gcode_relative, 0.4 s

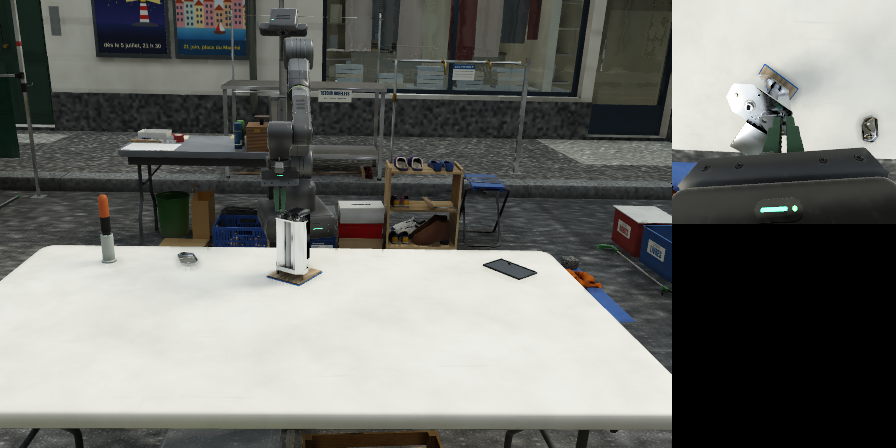R 498 -138 987, 0 0 -100, -9 -100 0, 6. Base. Camera 2268 -432 1518, -92 25 -31, 25 97 2

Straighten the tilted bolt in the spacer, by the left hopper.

G91 G1 X0.0 Y0.0 Z0.0 A0.0 B0.0 C0.0 S7.4
